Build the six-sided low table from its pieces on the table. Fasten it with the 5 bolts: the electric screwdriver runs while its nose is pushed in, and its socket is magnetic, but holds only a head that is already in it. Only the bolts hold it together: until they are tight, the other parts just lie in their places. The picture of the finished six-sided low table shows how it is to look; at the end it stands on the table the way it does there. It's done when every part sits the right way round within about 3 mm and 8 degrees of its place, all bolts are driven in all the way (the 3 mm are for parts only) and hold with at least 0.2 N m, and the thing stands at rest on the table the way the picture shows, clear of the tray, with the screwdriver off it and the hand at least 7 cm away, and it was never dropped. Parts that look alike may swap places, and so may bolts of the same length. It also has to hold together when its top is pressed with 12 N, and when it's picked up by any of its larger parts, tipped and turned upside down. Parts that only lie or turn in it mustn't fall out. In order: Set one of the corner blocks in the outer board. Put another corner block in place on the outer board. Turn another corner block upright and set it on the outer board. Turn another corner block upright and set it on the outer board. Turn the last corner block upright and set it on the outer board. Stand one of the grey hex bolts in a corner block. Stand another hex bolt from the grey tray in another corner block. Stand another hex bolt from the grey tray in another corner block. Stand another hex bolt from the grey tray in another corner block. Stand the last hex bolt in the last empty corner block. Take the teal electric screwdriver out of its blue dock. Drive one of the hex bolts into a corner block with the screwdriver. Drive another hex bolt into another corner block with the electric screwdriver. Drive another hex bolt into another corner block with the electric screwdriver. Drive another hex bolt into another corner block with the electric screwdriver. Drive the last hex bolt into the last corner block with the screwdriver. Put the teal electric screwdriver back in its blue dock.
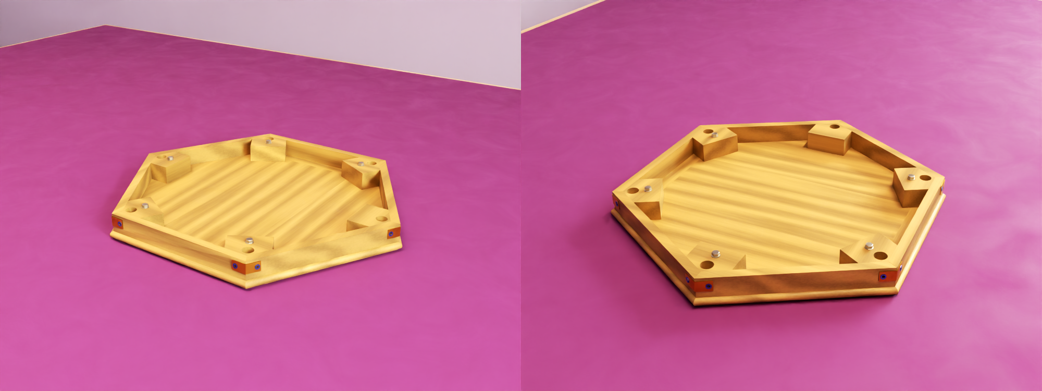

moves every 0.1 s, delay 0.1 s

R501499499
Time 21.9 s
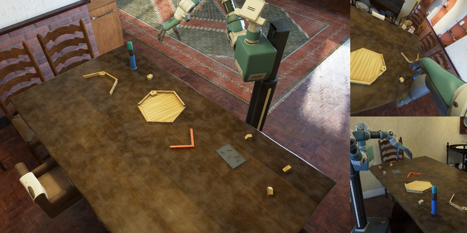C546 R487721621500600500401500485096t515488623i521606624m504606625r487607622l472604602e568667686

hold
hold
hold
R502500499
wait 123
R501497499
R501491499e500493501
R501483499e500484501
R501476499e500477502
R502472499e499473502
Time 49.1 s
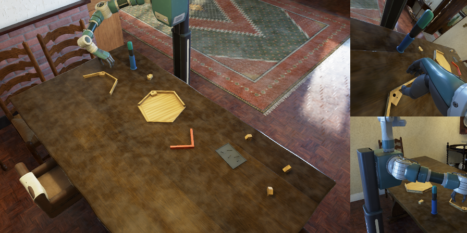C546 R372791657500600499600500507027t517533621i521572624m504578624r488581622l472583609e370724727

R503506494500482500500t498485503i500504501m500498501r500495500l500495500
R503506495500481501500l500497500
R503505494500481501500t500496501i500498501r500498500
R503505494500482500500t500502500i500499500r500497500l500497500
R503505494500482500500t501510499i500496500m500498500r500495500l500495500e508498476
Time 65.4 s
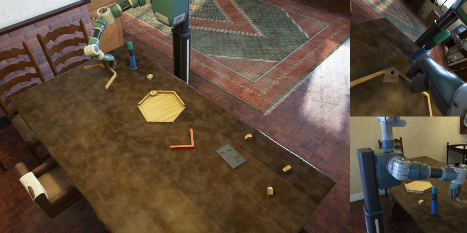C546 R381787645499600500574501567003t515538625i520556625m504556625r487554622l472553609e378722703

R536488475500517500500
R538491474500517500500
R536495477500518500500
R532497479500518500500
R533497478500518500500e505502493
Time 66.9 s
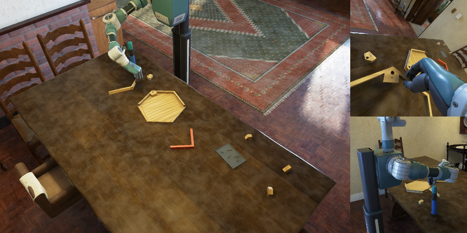C546 R433785607500600500597500476003t515538625i520556625m504556625r487554622l472553609e390727687

R519502488499509500500
R510501495500505500500
hold
hold
hold
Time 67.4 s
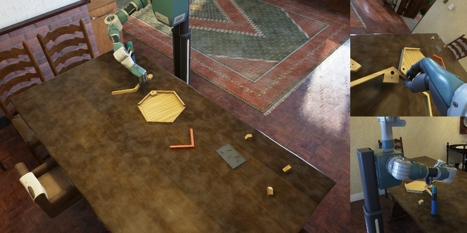C546 R438786604500600500594500467003t515538625i520556625m504556625r487554622l472553609e392727686

hold
B500501500
B500507500
B500517500
B500529500
B500539500
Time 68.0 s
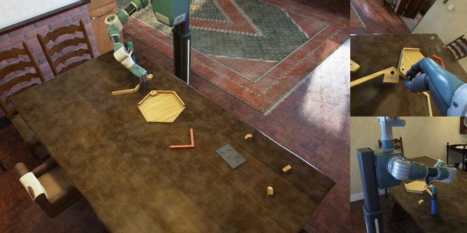C546 R439786602500600500594500467003t515538625i520556625m504556625r487554622l472553609e394727684

B500547500
B500554500
B500559499
B500562499
R501499500i500491497 B500563500
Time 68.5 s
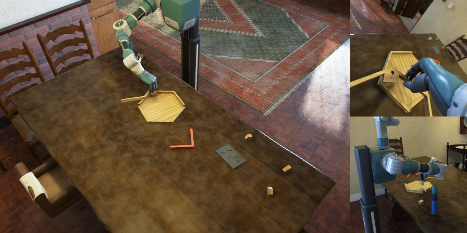C546 R459786580500600500594500467003t515538625i520556625m504556625r487554622l472553609e416727660

B500562500
B500559500
B500554499
Rm500498499 B500548500
B500540500
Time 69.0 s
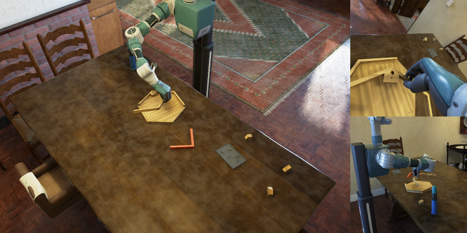C546 R481786557500600500594500467003t515538625i521556625m504556625r487554622l472553609e436727638

B500530500
B500520499
B500509500
hold
hold
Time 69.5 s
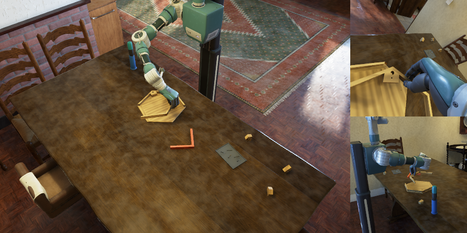C546 R489786548500600500594500467003t515538625i521556625m504556625r487554622l472553609e442727631

hold
hold
hold
hold
hold
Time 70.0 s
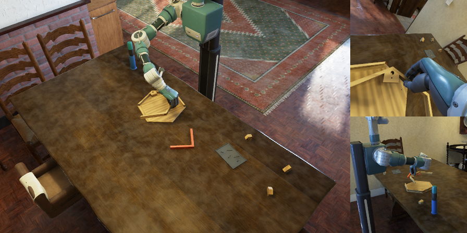C546 R488786549500600500594500467003t515538625i521556625m504556625r487554622l472553609e442727631

hold
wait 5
R501500500500501500500
R499501499500505500500
R497503497500509501500
R494504496500512501500
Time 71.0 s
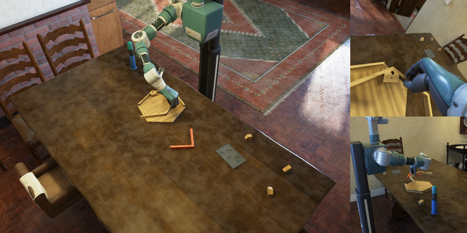C546 R488786548500600500593500463003t515538625i521556625m504556625r487554622l472553609e442727632

R493504494500515501500
R492505493500517501500
R493505493500518501500
R492506493500518501500
R492505493500518501500t500513495e496495503
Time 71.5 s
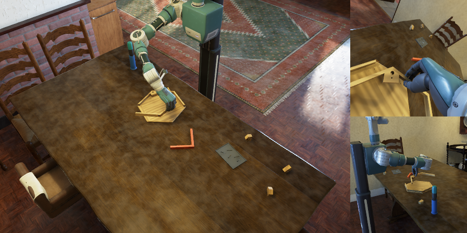C546 R484789545499600501580501440003t515538625i521556625m504556625r487554622l472553609e440727634

R492505493500518501500
R492505493500518501500
R493506493500518500500
R493505492500518500500e500494498
R492506493500518501500
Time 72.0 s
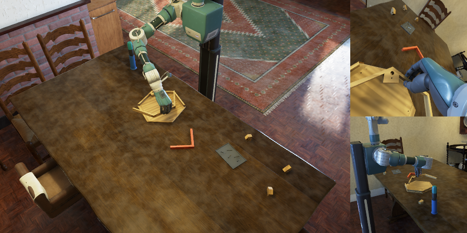C546 R479792541499600502553502415003t515538624i521556625m504556625r487554622l472553609e438724635

R492505493500518501500
R493506493501519501500
R492506493501519501500
R493505493500517501500
R493505494500516501500
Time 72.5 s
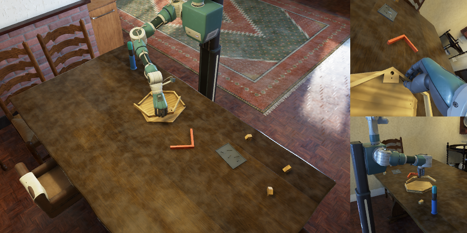C546 R474796537498600503522504403003t515538624i521556625m504556625r487554622l472553609e440723633

R495504495501513500500
R496503496501510500500
R498501498500506501500m500498500
hold
hold
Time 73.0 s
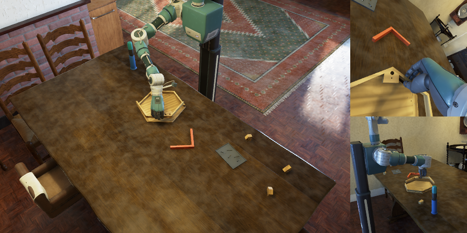C546 R471797535499600504505504400003t515538624i521556625m504556625r487554622l472553609e441724631

hold
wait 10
R501501501m501498499
R502505501501501499500e502500498
R502508502502503499500
R502505501
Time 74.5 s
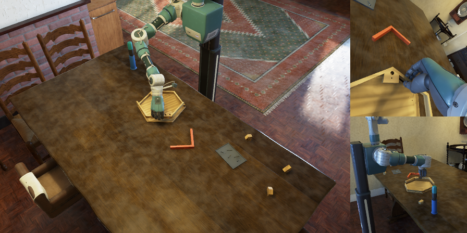C546 R471799535499600505502505400003t515538624i521556625m504556625r487554622l472553609e442724631

R501502501
R501500501
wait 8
R501501501t501513496
R501504501
R501505501499500500500
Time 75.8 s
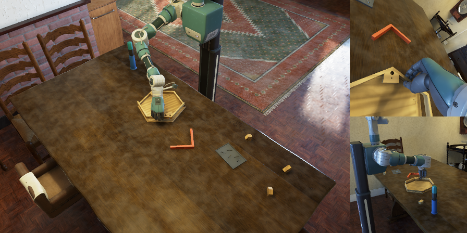C546 R471800535499600506502506400003t515538625i521556625m504556625r487554622l472553609e442725631

R502505500499500499500
R501504500499500499500
R501502501498500499500
R500501502
R500500503
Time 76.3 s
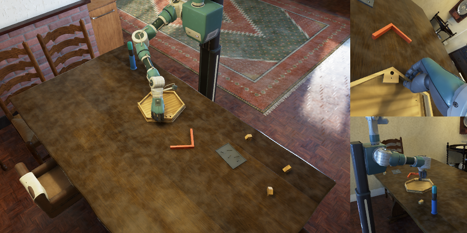C546 R472802535501600504502504400003t515538625i521556625m504556625r487554622l472553609e442727631

R502500503
hold
R503500502
R504499501
R504499501500501500500i499491496m500497498
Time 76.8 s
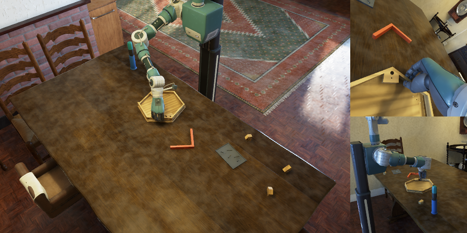C546 R472803536501600503502503400002t515539624i521556625m504556625r487554622l472553609e441727632

R503500501499501500500i499491496m500497498r501497499
R503500502499500499500
R503500503498500499500m500497499
R502500502t502513495i500495498
R501501502498500500500i500495499
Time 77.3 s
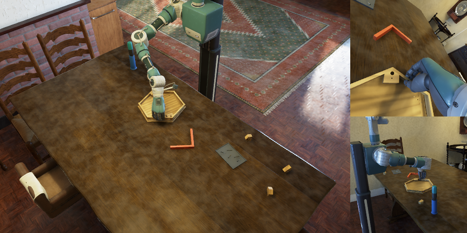C546 R473803536502600501501501400000t515541624i520554624m504554624r488552621l472553609e441728633

R500501501498500500500
R500501501497500500500i500494498
R499501501t501511496m500497499l500499500
R498502501498500501500
R499502500t501512496
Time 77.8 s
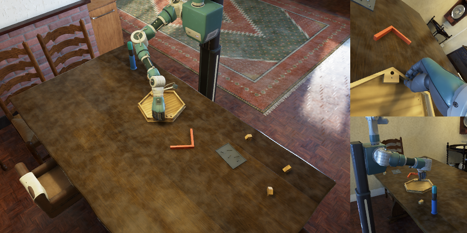C546 R472804537502600497501497400000t516542623i521554625m504554625r488553622l472553609e440730635

R500502500
R501502500501500500500
R502503500m500498499
R502502500501500500500
R502502500502500500500
